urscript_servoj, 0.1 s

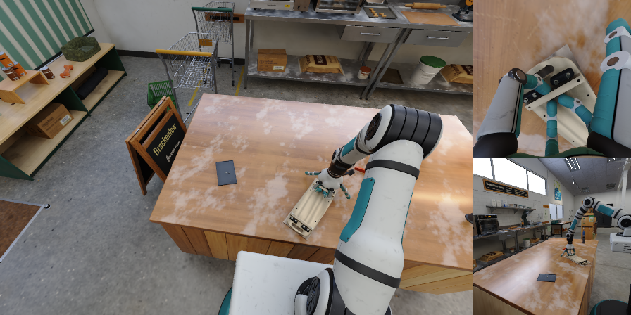R joints 16 53 99 0 28 -164, 572 -142 17, 0 0 -100, -85 52 0, 21, tips 0 -18 132, 108 -35 133, 11 15 132, -11 15 132, -106 -34 135. Torso joints 720. Base. Camera 18 197 900, 61 9 -78, 15 -99 0
servoj([0.2705, 0.9240, 1.7306, 0.0001, 0.4833, -2.8627])
rq_move(221)
set_thumb([0.000, -0.018, 0.132])
set_index([0.108, -0.035, 0.133])
set_middle([0.011, 0.015, 0.132])
set_ring([-0.011, 0.015, 0.132])
set_little([-0.106, -0.034, 0.135])
set_torso([0.720])
set_base([0.000, 0.000, 0.0000])

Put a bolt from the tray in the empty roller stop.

servoj([0.2704, 0.8933, 1.7443, -0.0010, 0.5012, -2.8528])
rq_move(217)
set_thumb([0.000, -0.020, 0.132])
set_index([0.113, -0.036, 0.129])
set_middle([0.012, 0.017, 0.132])
set_ring([-0.012, 0.017, 0.132])
set_little([-0.111, -0.037, 0.130])
set_base([0.000, 0.000, -0.0001])
